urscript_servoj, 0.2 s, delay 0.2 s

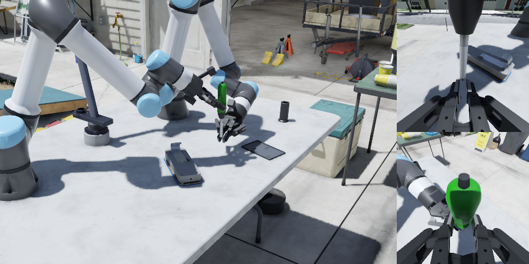R joints 43 22 112 187 86 -4, 466 158 216, 54 58 -61, 74 -67 2, 31. L joints -20 14 141 130 26 62, 473 194 82, 12 -91 -40, -99 -13 0, 12. Camera 1243 -1134 758, -51 76 -40, 83 56 2
servoj([0.7428, 0.3823, 1.9630, 3.2553, 1.5004, -0.0686]) # right
rq_move(161) # right
servoj([-0.3408, 0.2508, 2.4603, 2.2688, 0.4527, 1.0871]) # left
rq_move(219) # left

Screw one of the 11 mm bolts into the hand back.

servoj([0.7358, 0.3641, 1.9721, 3.2462, 1.4949, -0.0729]) # right
rq_move(190) # right
servoj([-0.3404, 0.2499, 2.4603, 2.2695, 0.4532, 1.0881]) # left
